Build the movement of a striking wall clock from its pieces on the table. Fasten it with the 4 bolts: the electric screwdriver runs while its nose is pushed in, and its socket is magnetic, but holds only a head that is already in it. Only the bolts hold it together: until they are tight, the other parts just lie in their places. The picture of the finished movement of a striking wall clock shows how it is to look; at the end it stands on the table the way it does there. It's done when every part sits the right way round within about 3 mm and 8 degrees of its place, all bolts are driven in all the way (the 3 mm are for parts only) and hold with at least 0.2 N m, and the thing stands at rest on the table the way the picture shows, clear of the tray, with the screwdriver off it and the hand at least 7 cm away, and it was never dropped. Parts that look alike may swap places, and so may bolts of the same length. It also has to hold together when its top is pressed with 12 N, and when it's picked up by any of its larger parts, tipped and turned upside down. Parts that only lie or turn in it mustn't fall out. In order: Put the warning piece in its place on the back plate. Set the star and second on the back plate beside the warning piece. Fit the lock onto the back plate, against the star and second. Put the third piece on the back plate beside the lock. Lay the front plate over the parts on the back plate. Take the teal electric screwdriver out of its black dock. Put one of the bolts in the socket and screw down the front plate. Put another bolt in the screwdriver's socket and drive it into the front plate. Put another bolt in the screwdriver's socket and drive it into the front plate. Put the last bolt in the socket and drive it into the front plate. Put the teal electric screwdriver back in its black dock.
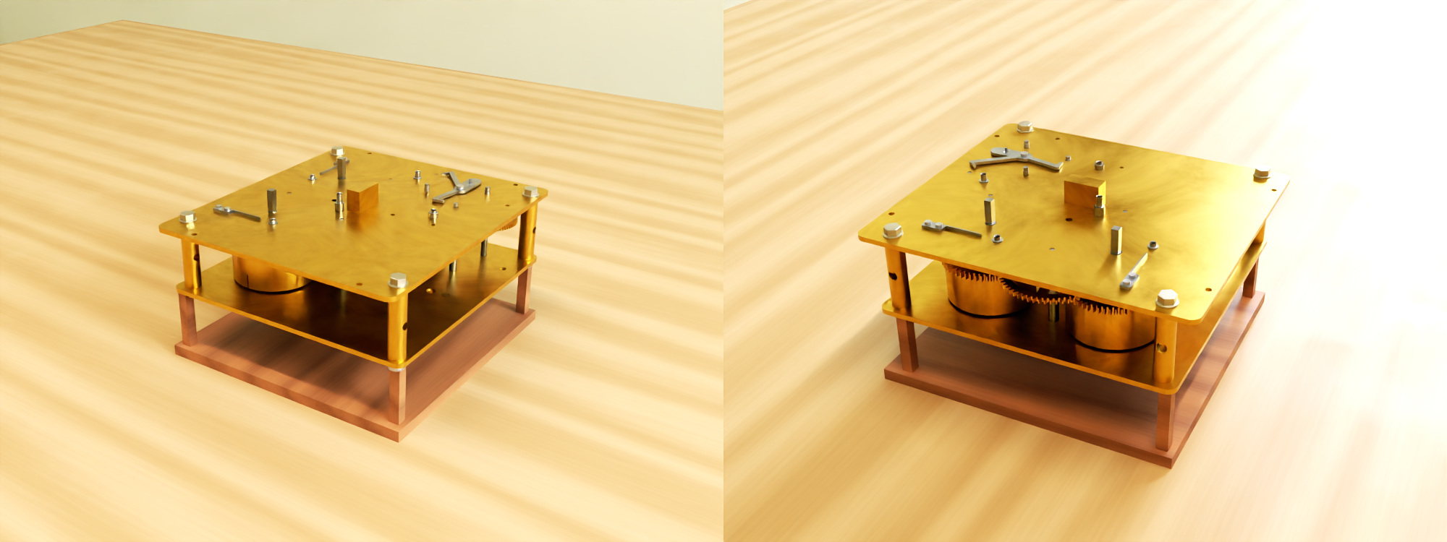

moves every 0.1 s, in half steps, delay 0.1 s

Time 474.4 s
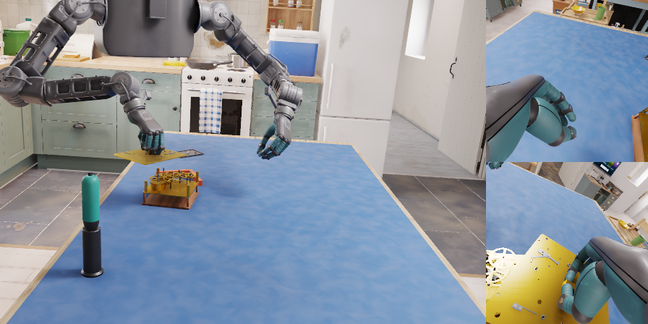C516 R438604605500600502578501437000t518537606i519554608m506545562r490543556e329563629 L520605633435576493456469584007t515464624i524443625m506442625r490460566e532554748

R514502510500484500500 L479534529525496528500
R513500512502484501500 L473534527525496528500
R514498510500484500500 L472532525526496526500
R514498510501484498500 L470528522527496527500
R513500512501484498500 L467524521527496527500
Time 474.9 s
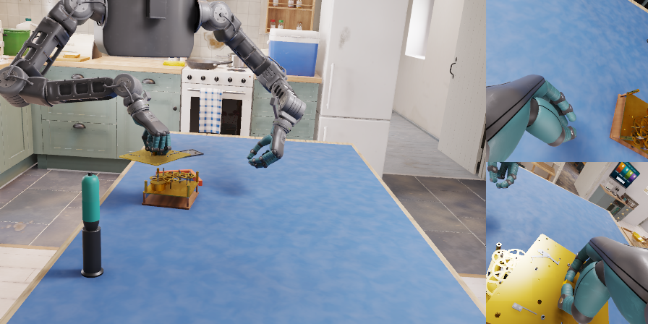C516 R442604607500600502585501448000t518537606i519554608m506545562r490543556e330562627 L513612641419559505463443574007t515464624i524443625m506442625r490460566e531556746

R514500510502484501500 L463520520528494525500
R516500511502484501500 L462518522528494525500
R517498511500484500500 L457516518528494525500
R515496513500484500500 L453516517528494525500
R515496513500484500500 L450514512529494523500
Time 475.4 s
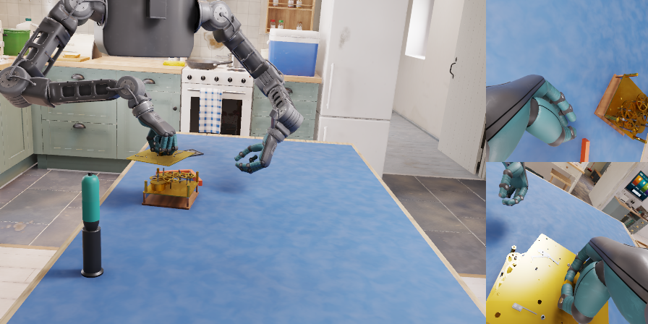C516 R446605611499600502593502462000t518537606i519554608m506545562r490543556e333562625 L501616647406533512478418552007t515464624i524443625m506442625r490460566e527560742

R515498513500484500500 L449512510529492523500
R517498513500484500500 L448508507529492523500
R517498513500484500500 L445508511529492523500
R516498515502484501500 L441504508529492523500
R516498515500484500500 L439502507531492524500
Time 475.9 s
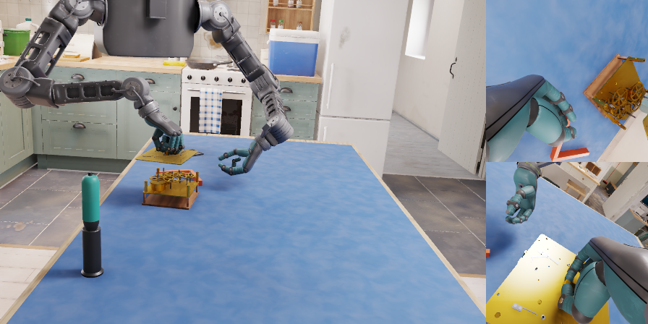C516 R450605614499600502597502475000t518537606i519554608m506545562r490543556e336562623 L488618649401511511493405530007t515464624i524443625m506442625r490460566e524564739

R513500512500486500500 L440500505531492524500
R510504509500488500500 L441496503529492523500
R507508506500492500500 L439494501529492523500
R505512504500496500500 L440492499529492523500
R503512503 L447492497525492520500
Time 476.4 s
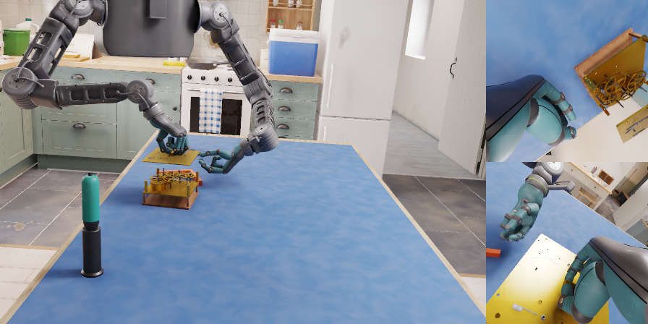C516 R452607617498600502599502485000t518537606i519554608m506545562r490543556e339562622 L472616650401487504513401504007t515464624i524443625m506442625r490460566e518569737

R501512502 L455492497520494516500
R500508500 L468492497515496513500
R498504499 L478496498510498509500
L490498499505498504500
R500498500
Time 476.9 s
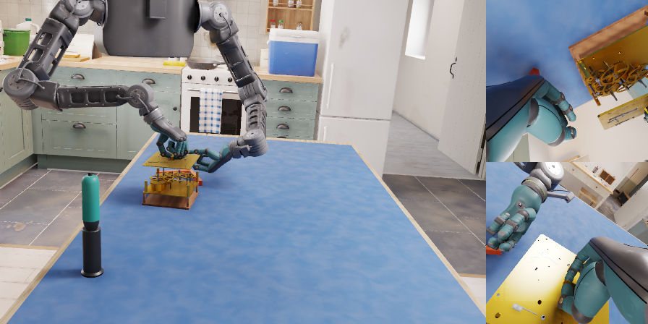C516 R452610618498600502599502486000t518537606i519554608m506545562r490543556e339563623 L462614649403475497525404490007t515464624i524443625m506442625r490460566e513572735

hold
hold
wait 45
R501498498
R501506498501500498500
R501514498501500496500
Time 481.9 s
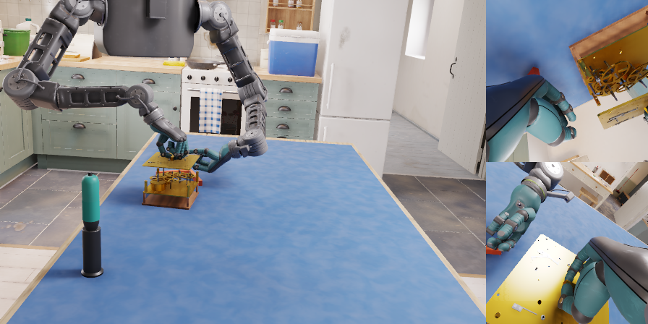C516 R452611618498600502599502486000t518537606i519554608m506545562r490543556e339563623 L462614649403475496525404489007t515464624i524443625m506442625r490460566e513572735

R498520499500502494500
R500520500500502494500
R500516500
R501512498501500498500
R501510498
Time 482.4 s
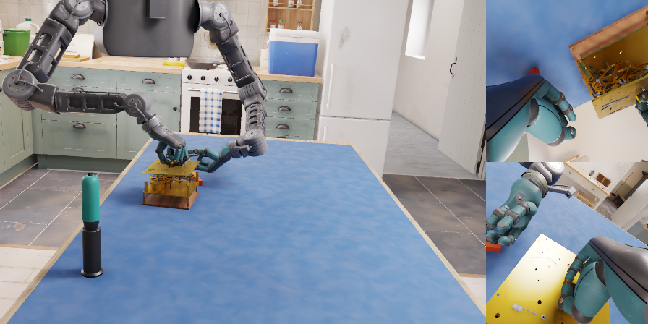C516 R453616617503600503599498485000t518537606i519554608m506545562r490543556e337564625 L462614649403475496525404489007t515464624i524443625m506442625r490460566e513572735

R498508499
R500502500
hold
hold
hold
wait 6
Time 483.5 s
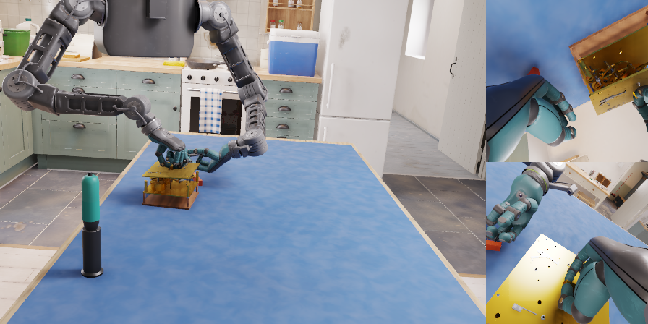C516 R452618617503600503599498485000t518537606i519554608m506545562r490543556e337564626 L462614649403475496525404489007t515464624i524443625m506442625r490460566e513572735

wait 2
R500498500
R500500500
R502504501
R502504501
R502502501
hold
R500498500
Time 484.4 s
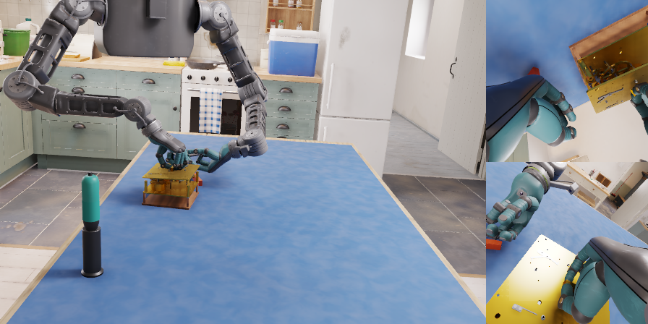C516 R453619618503600503599498485000t518537606i519554608m506545562r490543556e338565626 L462614649403475496525404489007t515464624i524443625m506442625r490460566e513572735

hold
hold
R500498500
hold
hold
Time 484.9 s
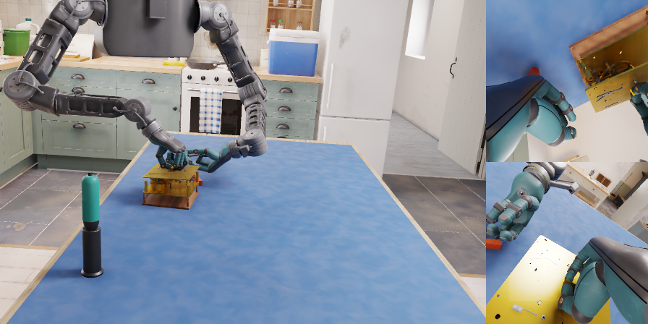C516 R453619618503600503599498485000t518537606i519554608m506545562r490543556e337565626 L462614649403475496525404489007t515464624i524443625m506442625r490460566e513572735

hold
hold
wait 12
R502498501501500502500
R502498499503500505500
R502500499502500507500
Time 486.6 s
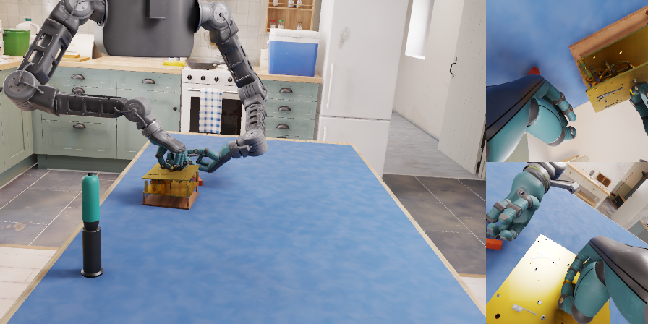C516 R453620618502600504599499485000t518537606i519554608m506545562r490543556e338565626 L462614649403475496525404489007t515464624i524443625m506442625r490460566e513572735

R500502500502500507500
R500500500
hold
hold
hold
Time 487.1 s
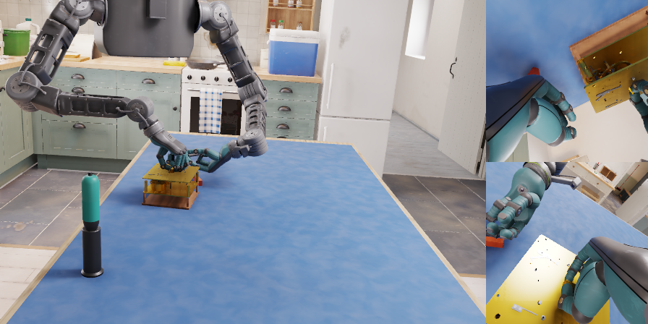C516 R452620618498600505599503485000t518537607i519554608m506545562r490543556e340565625 L462614649403475496525404489007t515464624i524443625m506442625r490460566e513572735

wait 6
R500498500
R501500498
R501502498502500501500
R502502501
R502500501
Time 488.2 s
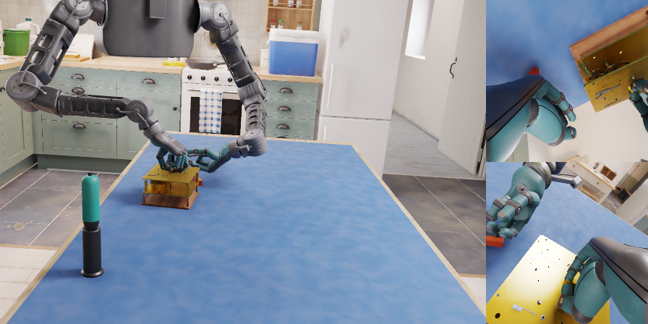C516 R452621618498600506599503485000t518537607i519554608m506545562r490543556e340565625 L462614649403475496525404489007t515464624i524443625m506442625r490460566e513572735

R500500500
hold
R501498498
R501498498500502500500
hold
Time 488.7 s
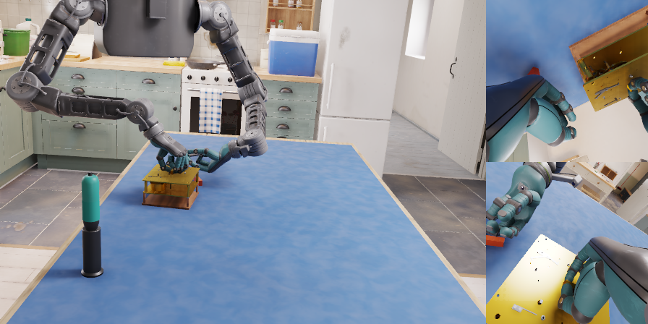C516 R452621618498600506599503485000t518537607i519554608m506545562r490543556e340565625 L462614649403475496525404489007t515464624i524443625m506442625r490460566e513572735

hold
hold
hold
hold
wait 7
R500494500498500499500
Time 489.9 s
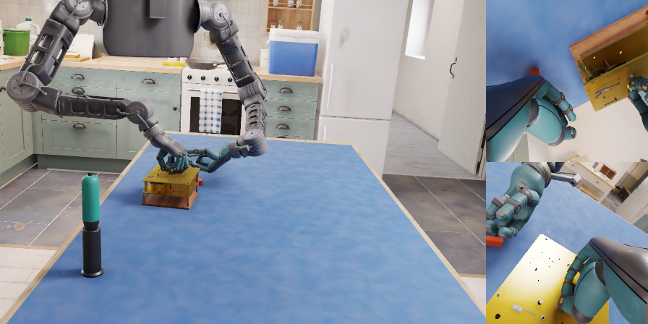C516 R453622618498600506599503484000t518537607i519554608m506545562r490543556e340565626 L462614649403475496525404489007t515464624i524443625m506442625r490460566e513572735

R500492500496500501500
R499492502498498501500
hold
R500496500500496500500
R500498500
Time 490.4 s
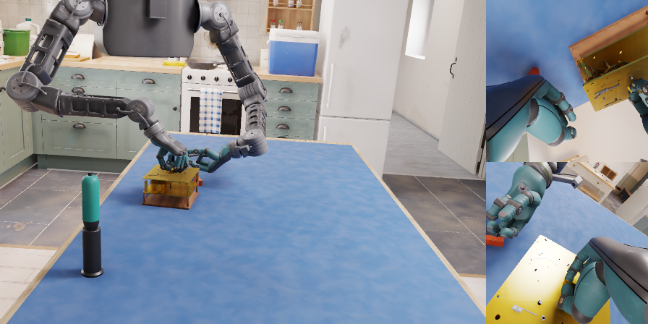C516 R452621618497600504599503485000t518537607i519554608m506545562r490543556e340565625 L462614649403475496525404489007t515464624i524443625m506442625r490460566e513572735

R500500500
R500502500
R500502500500502500500
R500500500500504500500
R500498500500504500500
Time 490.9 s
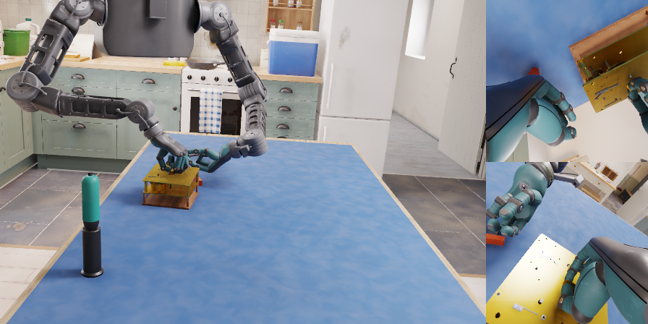C516 R452622618497600504599503484000t518537607i519554608m506545562r490543556e340565626 L462614649403475496525404489007t515464624i524443625m506442625r490460566e513572735

hold
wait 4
Rt504521486
hold
hold
hold
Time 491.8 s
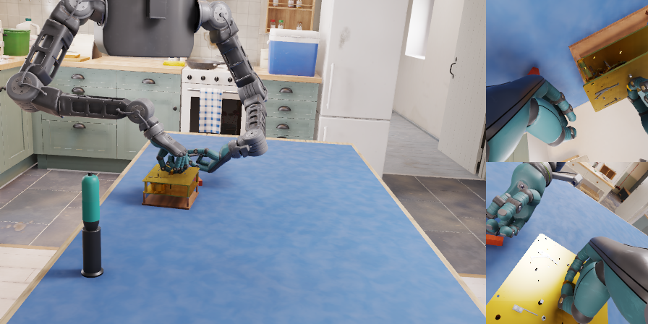C516 R452622618498600504599503484000t518537607i519554608m506545562r490543556e340566626 L462614649403475496525404489007t515464624i524443625m506442625r490460566e513572735

hold
hold
hold
hold
Rt503518488i504483486
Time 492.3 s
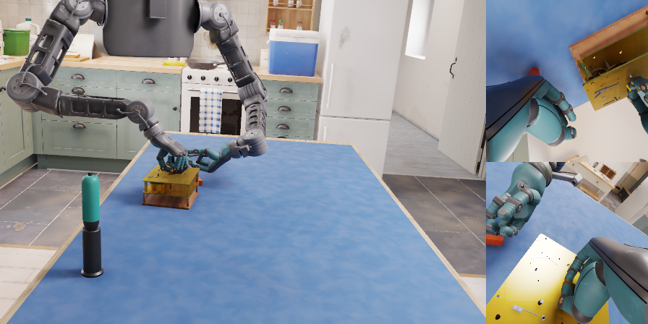C516 R452622618497600504599503484000t518537607i519554608m506545562r490543556e340566626 L462614649403475496525404489007t515464624i524443625m506442625r490460566e513572735

R501496498t503513492i503487490
Rt502509494i502490492
Rt502507496i502492494
Rt502506496i501494495
Rt502505497i501495496
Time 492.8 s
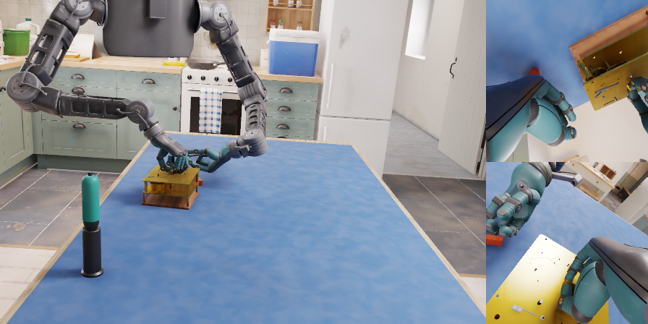C516 R452622617498600504599503484000t518536607i520553608m506545562r490543556e340566626 L462614649403475496525404489007t515464624i524443625m506442625r490460566e513572735

Rt501504498i500496497
hold
Rt500504498i501497498
Rm500499501
R500500500t500502499i500499499
R500500500t500500501i499500500m500501500
R500498500t500498500i499502500m500501499
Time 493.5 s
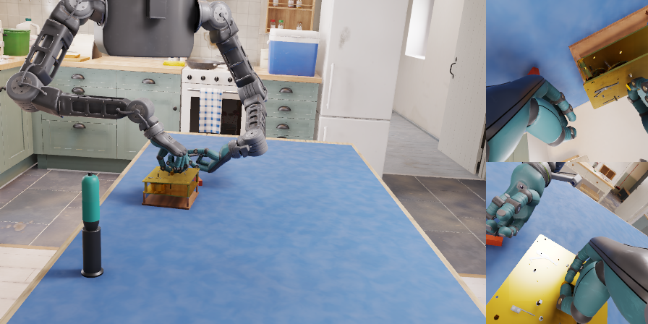C516 R453621617498600504599503484000t519535607i519554607m506545563r490543556e340565626 L462614649403475496525404489007t515464624i524443625m506442625r490460566e513572735

R498494499t500495500i499504500
R498490501t500495501i499505500
R500484500t500498499i500505500m500499503r500499502
R500480500t499501499m500499506r500498506
R500476500i500502500r500497507
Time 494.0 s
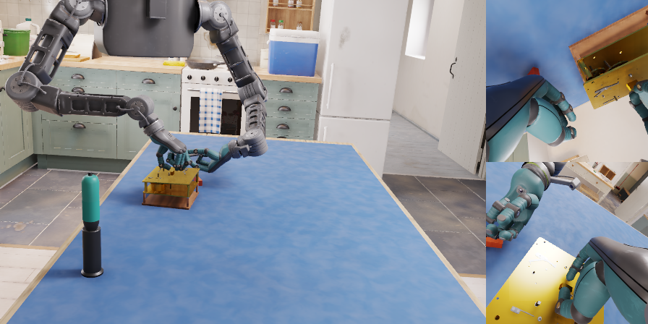C516 R452619617498600504599503484006t519531608i518560607m506545564r490543557e340565625 L462614649403475496525404489007t515464624i524443625m506442625r490460566e513572735

R500480500m500500506r500498507
Rm500500505
Rm500499505r500500503
hold
hold
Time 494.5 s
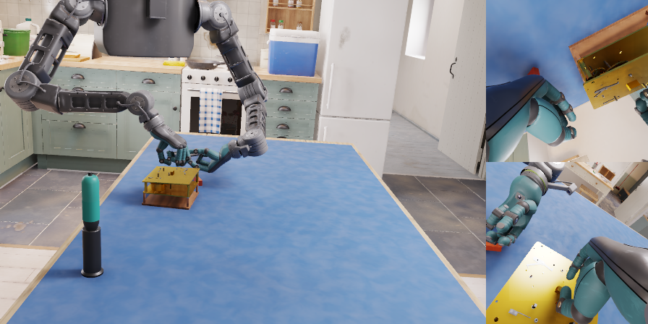C516 R452615617497600504599503484005t518532607i518561608m506544573r490540565e340564624 L462614649403475496525404489007t515464624i524443625m506442625r490460566e513572735

Rm500500501
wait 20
Lt500505500i500495500m500495500
Lt500516500i500483500m500483500
hold
Lm500489500
Lt500505500
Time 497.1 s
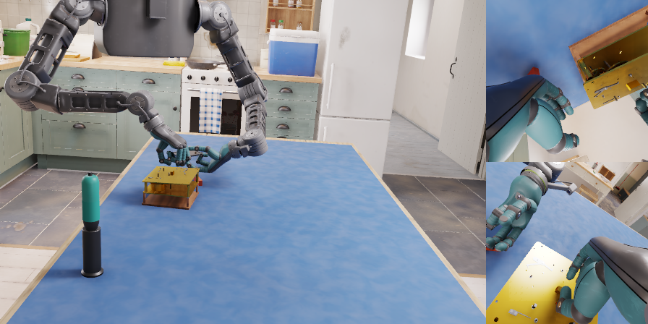C516 R452615617497600504599503484005t518532607i518561608m506543574r490540566e340564624 L462614649403475496525404489035t515478624i524428625m506427625r490460566e513572735

hold
hold
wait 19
R500498500
R500494500504502501500 L502496499
R498488499508506502500 L507494496499502498500
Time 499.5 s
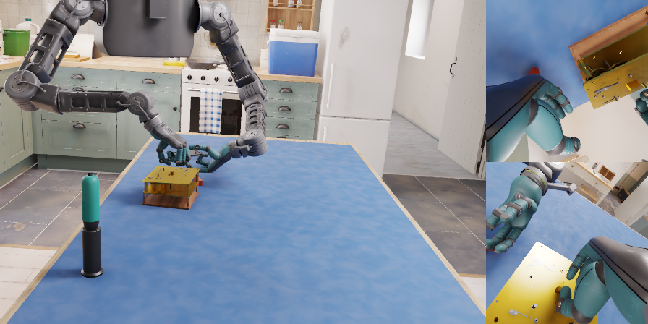C516 R452615618497600504599503484005t518532607i518561608m506543574r490540566e340564624 L462614649403475496525404489040t515481624i524426625m506426625r490460566e513572735

R496480499514510502500 L517490492497502495500
R494472500520514504500 L522486488496502493500
R492466500525518506500e500490487 L528484483497504491500
R490466499530522505500 L533484481495504490500
R490470499532522505500 L535484479495506488500
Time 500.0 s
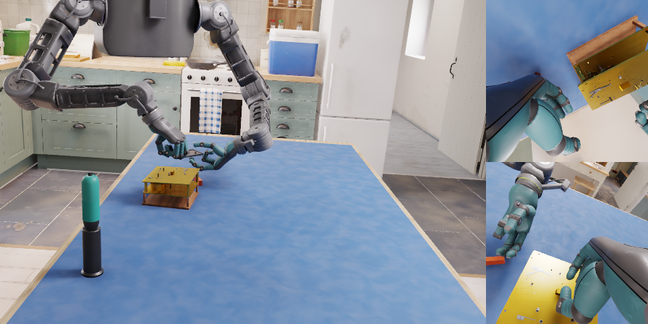C516 R451607618496597524595511471005t518532607i518561608m506543574r490540566e339563622 L469610645402482500518402492040t515481624i524426625m506426625r490460566e517570732

R490474505531522507500 L533486481495506488500
R493476502531522507500 L531488480495506488500
R491480502531522507500 L527490479497506489500
R489484501531522507500 L527490479497508489500
R489484501529522509500 L525490478495508488500
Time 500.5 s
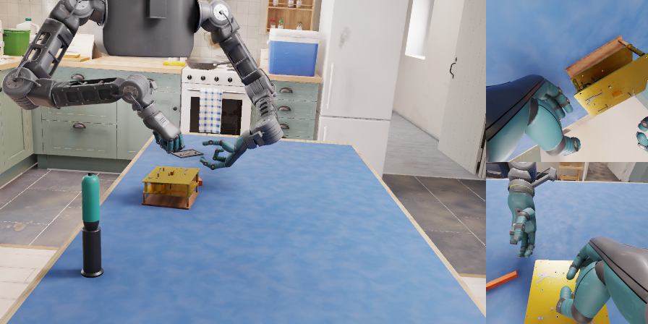C516 R448602620497587549588526459005t518532607i518561608m506543574r490540566e339563622 L476608641400492505508400495040t515481624i524426625m506426625r490460566e520568728

R489486501529522509500 L525492480495508488500
R489488503531522509500 L523492480497508489500
R489490503531524509500 L520492481497510491500
R489490503529524509500 L516494480497510491500
R489492503528522510500 L512496481497510491500
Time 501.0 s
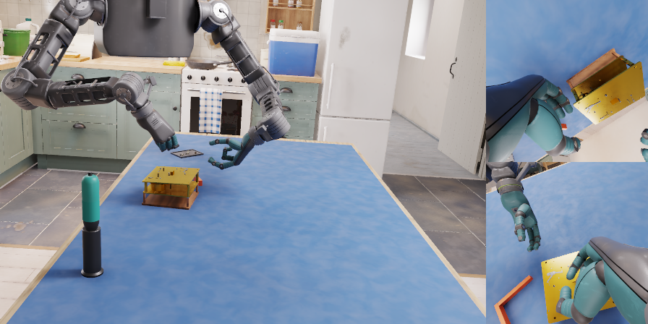C516 R446597621504571571575544451005t518532607i518561608m506543574r490540566e338563623 L482606636401502513498400498040t515481624i524426625m506426625r490460566e523565720

R488494505528522510500 L511498483497512491500
R491494503528522510500 L510500482497512491500
R488496505528524510500 L506502481497512491500
R488498505528524510500 L504502478497512491500
R486502504530522511500 L504502480497512491500
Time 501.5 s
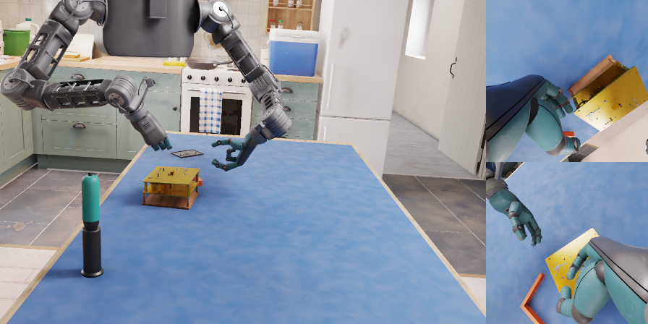C516 R443595623515551585559564451005t518532607i518561608m506543574r490540566e336564625 L485606631403511524489401502040t515481624i524426625m506426625r490460566e523562712

R488502505530522511500 L501502482498512493500
R486504504528522512500 L499504481498512493500
R486504504528522512500 L497504480496512493500
R488506505528522512500 L496504480496512493500
R488508507528522512500 L496506480498512493500
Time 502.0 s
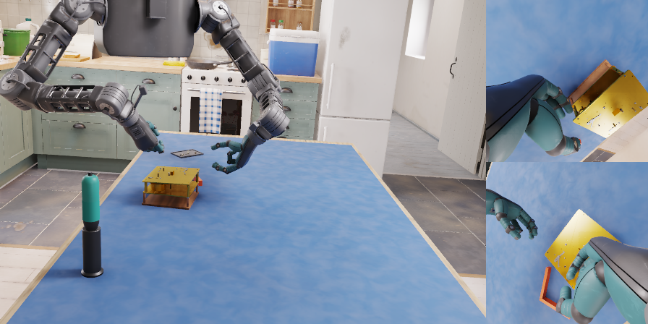C516 R440595624530528591540583461005t518532607i518561608m506543574r490540566e333565630 L485608626408519535482402507040t515481624i524426625m506426625r490460566e522560702

R488510507528522512500 L492506479498512493500
R488510505530522513500 L489508480495514494500
R488510507530522513500 L489508480495514494500
R488512507527522514500 L491510483498512493500
R487514509527522514500 L489508480498512493500
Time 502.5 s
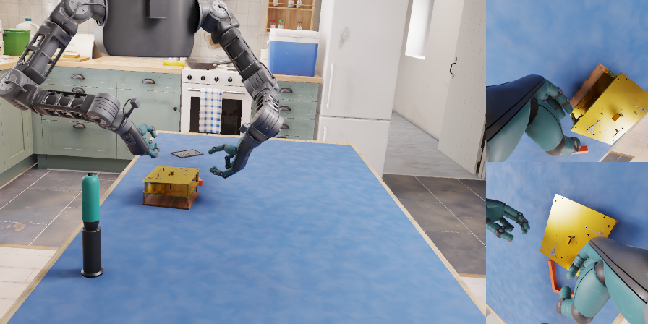C516 R438597626544511589525594476005t518532607i518561608m506543574r490540566e330566633 L483610622413524544479403511040t515481624i524426625m506426625r490460566e519558694

R487514509530522513500 L487510480495512494500
R487516509530522513500 L485512481495514494500
R487518509527520514500 L482514482495514494500
R487520509527520514500 L483512480495512494500
R487522509530520513500 L485514481497512495500
